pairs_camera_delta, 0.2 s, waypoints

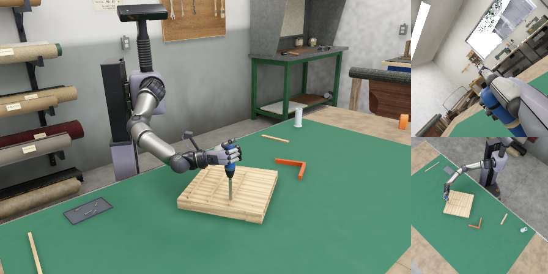R 109 28 1057, 81 -38 44, 54 21 -81, 0, tips 58 79 66, 18 42 78, 4 36 74, -10 39 74. Base. Camera 654, -4 -93 -37

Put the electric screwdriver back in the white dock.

position x=+0 y=-6 z=-3 rotation rx=+0.2 ry=+0.1 rz=+0.1 thumb thumb_x=-4 thumb_y=+1 thumb_z=+0 index index_x=+0 index_y=-2 index_z=-4 middle middle_x=+0 middle_y=+0 middle_z=-5 ring ring_x=+0 ring_y=-1 ring_z=-3 | base forward=+0 left=+0 turn_left=+0.0
